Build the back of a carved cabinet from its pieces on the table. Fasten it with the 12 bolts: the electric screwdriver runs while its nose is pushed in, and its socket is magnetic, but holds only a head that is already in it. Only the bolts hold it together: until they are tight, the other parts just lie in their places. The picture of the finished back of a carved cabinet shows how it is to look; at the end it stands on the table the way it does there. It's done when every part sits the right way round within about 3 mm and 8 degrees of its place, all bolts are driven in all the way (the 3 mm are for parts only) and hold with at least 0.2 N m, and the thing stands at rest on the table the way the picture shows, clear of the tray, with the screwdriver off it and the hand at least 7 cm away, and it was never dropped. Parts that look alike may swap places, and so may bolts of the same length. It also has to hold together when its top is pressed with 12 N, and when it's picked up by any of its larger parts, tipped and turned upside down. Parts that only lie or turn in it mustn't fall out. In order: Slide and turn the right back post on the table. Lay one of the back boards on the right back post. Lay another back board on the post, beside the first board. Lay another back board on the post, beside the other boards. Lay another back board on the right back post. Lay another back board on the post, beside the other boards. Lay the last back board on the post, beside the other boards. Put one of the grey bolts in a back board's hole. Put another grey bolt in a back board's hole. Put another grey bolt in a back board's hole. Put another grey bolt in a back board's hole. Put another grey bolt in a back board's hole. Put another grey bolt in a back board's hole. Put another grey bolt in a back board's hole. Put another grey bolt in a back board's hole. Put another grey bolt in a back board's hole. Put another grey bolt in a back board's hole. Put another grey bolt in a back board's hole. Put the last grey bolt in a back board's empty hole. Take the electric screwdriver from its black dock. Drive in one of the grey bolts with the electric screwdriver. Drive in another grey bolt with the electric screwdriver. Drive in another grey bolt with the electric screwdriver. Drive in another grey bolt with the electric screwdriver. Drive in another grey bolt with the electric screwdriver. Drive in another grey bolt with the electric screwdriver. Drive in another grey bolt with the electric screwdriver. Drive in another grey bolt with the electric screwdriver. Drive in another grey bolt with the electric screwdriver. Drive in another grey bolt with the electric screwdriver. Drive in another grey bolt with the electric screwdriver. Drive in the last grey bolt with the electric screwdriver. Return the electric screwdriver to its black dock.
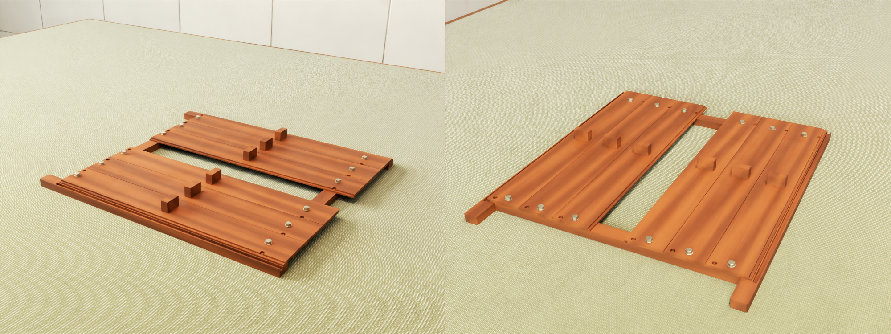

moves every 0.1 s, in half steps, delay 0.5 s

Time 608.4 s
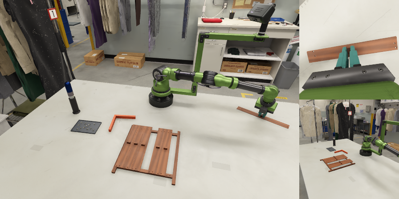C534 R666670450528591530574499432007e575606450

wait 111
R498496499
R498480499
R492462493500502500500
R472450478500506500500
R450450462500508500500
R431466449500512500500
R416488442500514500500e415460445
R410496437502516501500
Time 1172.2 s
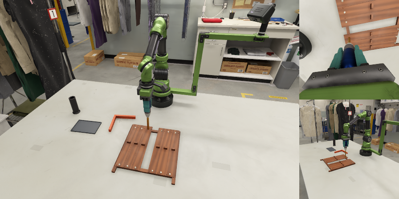C534 R493635424502600498478498403034e513542491

R501514504
hold
hold
hold
hold
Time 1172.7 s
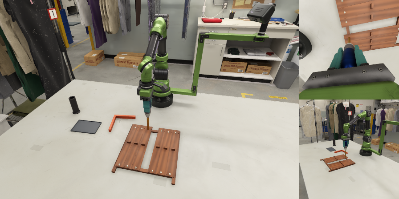C534 R493635424502600498478499403034e513542490

hold
R501514504
hold
hold
hold
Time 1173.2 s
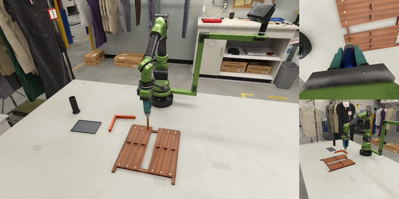C534 R493635424502600498478499403034e513542491

hold
hold
hold
hold
hold
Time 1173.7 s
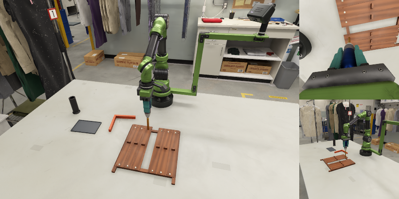C534 R493636424502600498478498403034e513542490

hold
hold
hold
hold
hold
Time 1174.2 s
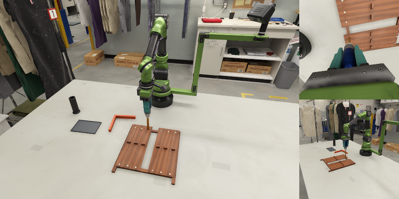C534 R493636424502600498478498403034e513542490

hold
hold
hold
hold
hold
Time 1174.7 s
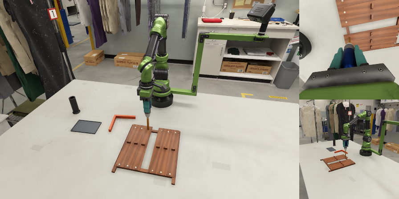C534 R493636424502600498478498403034e513542490

hold
hold
hold
hold
hold
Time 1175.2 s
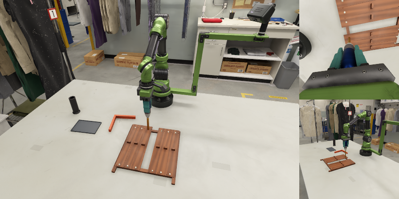C534 R493636424502600498478498403034e513542490

hold
hold
hold
hold
hold
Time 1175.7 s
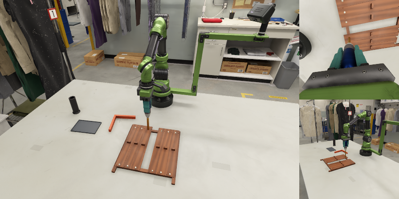C534 R493636424502600498478498403034e513542490

hold
hold
hold
hold
hold
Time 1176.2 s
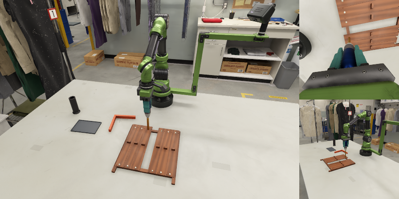C534 R493636424502600498478498403034e513542490

hold
hold
hold
hold
hold
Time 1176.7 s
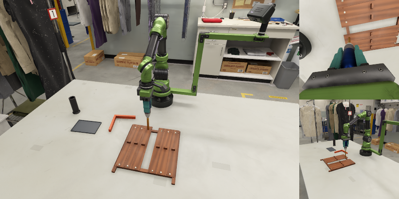C534 R493636424502600498478498403034e513542490

hold
hold
hold
hold
hold
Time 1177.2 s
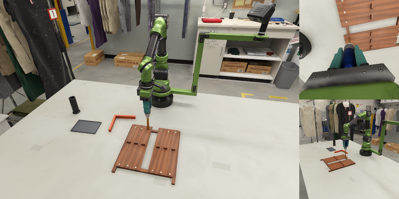C534 R493636424502600498478498403034e513542490

hold
hold
hold
hold
hold
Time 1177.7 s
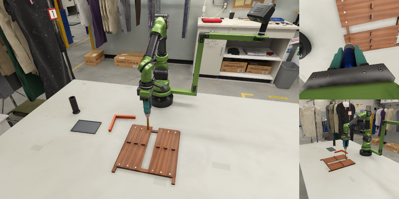C534 R493636424502600498478498403034e513542490

hold
hold
hold
hold
hold
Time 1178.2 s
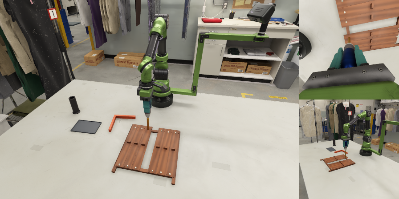C534 R493636424502600498478498403034e513542490

hold
hold
hold
hold
hold
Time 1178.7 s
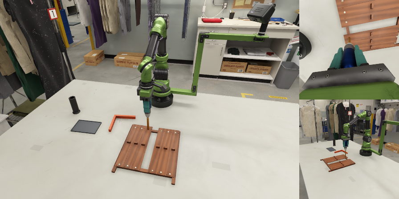C534 R493636424502600498478498403034e513542490

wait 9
R501512503
R500504500
R501494496
R503494486509500503500
R508500475519500507500
R512502464528500512500
R516504459531500513500
R517508457531500513500
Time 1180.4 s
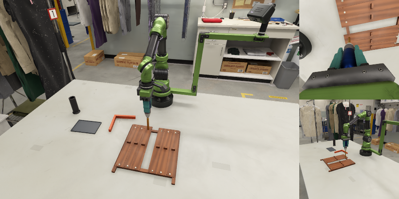C534 R493635424502600499478499403034e513542490

R517512457531500513500e498538408
R518516460531500513500
R516516461530500512500
R512508472520498509500
R504498489
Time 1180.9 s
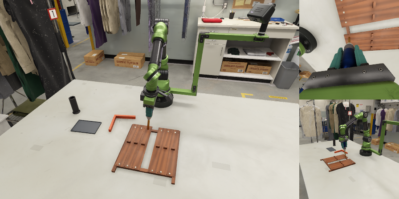C534 R496635416493597522476520405034e512545475

R501486498
R500478500
R507472504491500497500
R516466510479500493500
R527468520465502486500
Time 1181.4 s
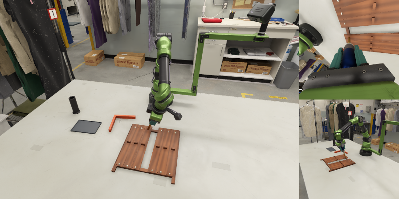C534 R500638407483587546473541413034e514556452

R535472527454502480500
R538480530453500482500
R533486528459500484500
R524500523470500488500
R514510513484500492500
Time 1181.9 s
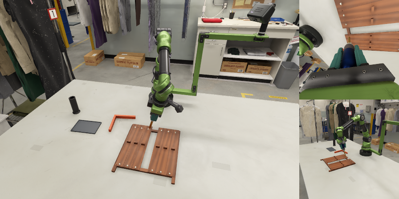C534 R502632408487593536475532408034e514552458

R508510507492500497500
hold
hold
hold
hold
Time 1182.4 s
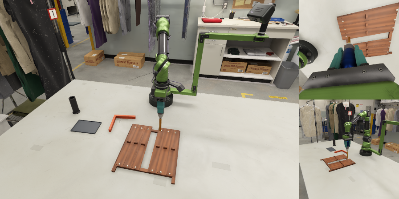C534 R510630416501600501477501403034e514542486

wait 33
R502500507
R505502516
R506504519
R505504516
R503504510
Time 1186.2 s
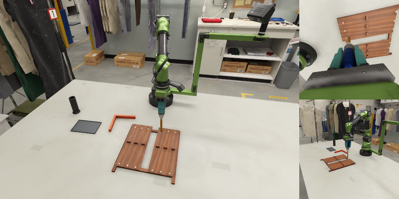C534 R511631416502600499477499403034e515542488

R501506504
R499506502
R499504502
R499506502
R499508502
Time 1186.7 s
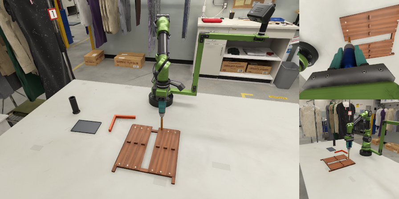C534 R512632420502600498477499403034e515542490

R499512502
R499512502
R501512504
R501512504
R503514503
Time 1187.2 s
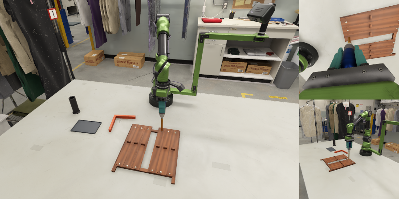C534 R512633420502600498477499403034e515542491

hold
R501514503
R501510503
hold
R501512503
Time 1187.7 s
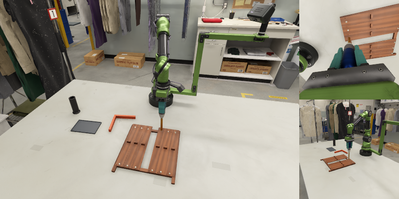C534 R512634420501600499477499403034e515542490

hold
hold
hold
hold
R501512503
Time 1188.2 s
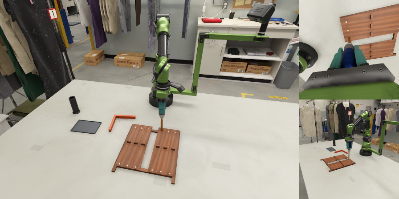C534 R512635420501600498477498403034e515542490

hold
hold
R501512504
hold
hold
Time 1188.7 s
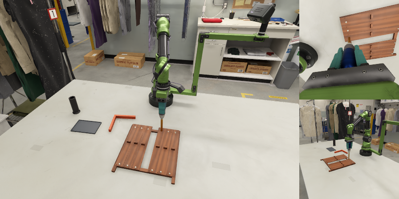C534 R512635420501600498477498403034e515542490

R501512503
hold
R501512503
hold
hold
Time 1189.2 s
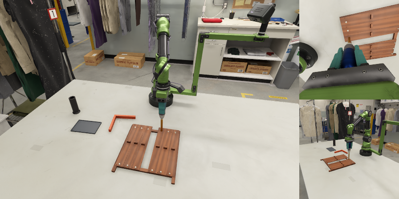C534 R512635420501600498477498403034e515542490

R501512503
hold
hold
R501512504
hold
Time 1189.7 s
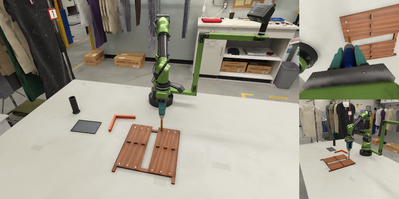C534 R512635420501600498477498403034e515542490

hold
R499512502
hold
hold
hold
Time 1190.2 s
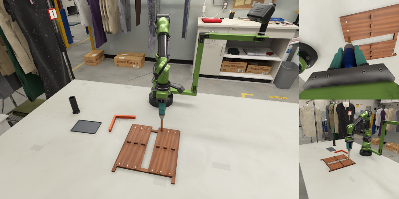C534 R512636420501600498477498403034e515542490

hold
hold
hold
hold
hold
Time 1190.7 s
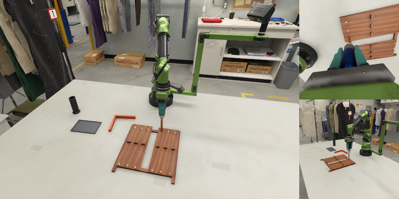C534 R512636420501600498477498403034e515542490

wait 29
R501510503
R500502500
R503494497502500501500
R514494490508500509500
R525500483512500519500
R535502478516500527500
R538506475517500529500
R541508474517500529500
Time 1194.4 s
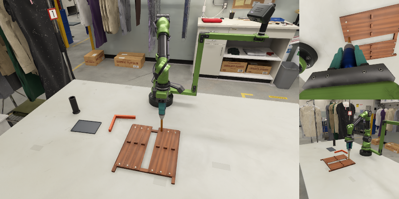C534 R512635420501600498477499403034e515542490

R539512473517500529500
R538514475517498529500
R533514478516498529500
R519504488509500518500
R506494496
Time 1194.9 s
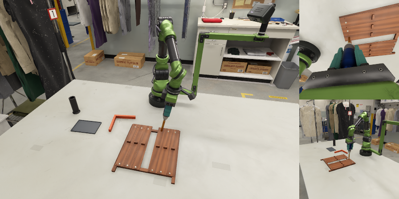C534 R518635416482598511476507403034e517544478

R498484499
R497478501499500497500
R492472506494500487500
R487468508485500476500
R480470510479500463500
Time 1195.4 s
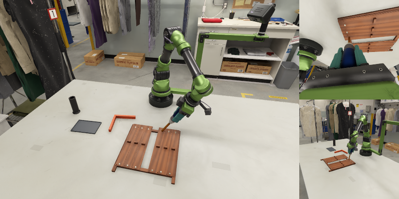C534 R527638410459588525473515405034e525552460

R475476512474500457500
R476484513476500460500
R483492511479500468500
R489502509484500478500
R492508504492500487500
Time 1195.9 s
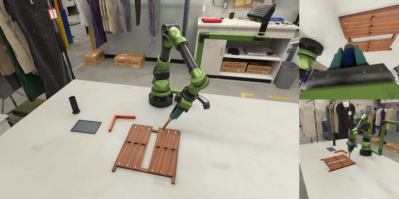C534 R525633411468593520475512404034e522548467

R496506501
R498502499499500497500
hold
hold
hold
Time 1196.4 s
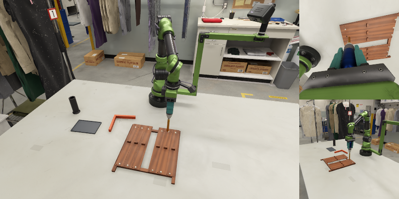C534 R520630414499600500477500403034e516542485

hold
hold
hold
hold
hold
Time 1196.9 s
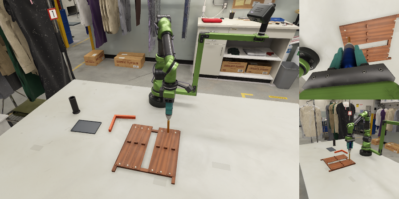C534 R520631414502600499477499403034e515542486

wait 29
R502498505
R506500515
R507502517
R506504515
R503504510
R502506505
R502506501
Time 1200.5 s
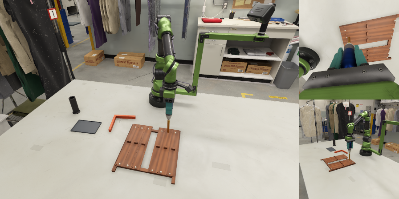C534 R520631415502600499477499403034e515542486

R500506500
R499504502
R499508504
R499512504
R499512504
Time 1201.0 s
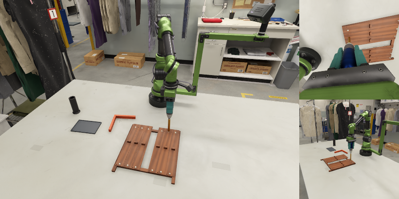C534 R521632418502600499477499403034e516542489

R499512504
R501512504
R501514503
R501514503
R499512504
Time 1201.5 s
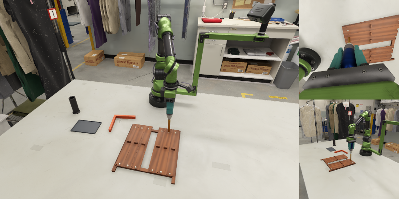C534 R521634418502600498477499403034e516542489

R499512504
hold
hold
R501512504
R501514504
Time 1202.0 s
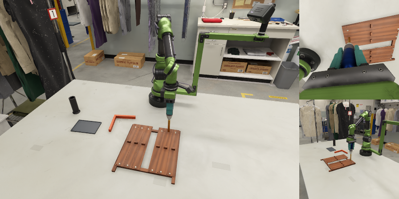C534 R521635418502600498477499403034e516542488

hold
hold
R501514504
hold
R501516504
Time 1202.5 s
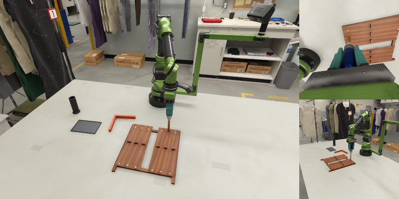C534 R521635418502600498477498403034e516542488

hold
hold
R499516504
hold
hold
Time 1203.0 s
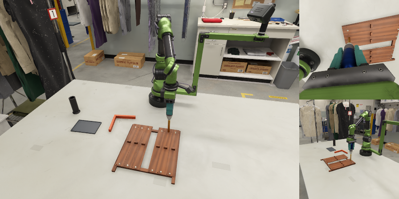C534 R521635418502600498477498403034e516542488

R501516504
hold
R501516504
hold
hold
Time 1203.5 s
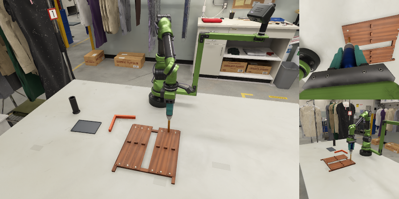C534 R521635418502600498477498403034e516542488

hold
R501516504
hold
hold
hold
